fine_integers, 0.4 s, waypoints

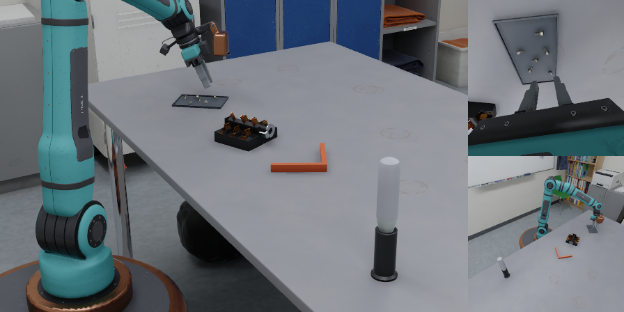R 693 -6 60, 15 -34 -93, 91 40 -1, 31. Base. Camera -1161 -1178 764, 79 47 -40, 49 -87 -3
69253,-648,5996,15318,23553,-3026,3105,0,0,0

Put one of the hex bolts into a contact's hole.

70082,-1127,5230,9418,21439,-4246,1228,2,0,1
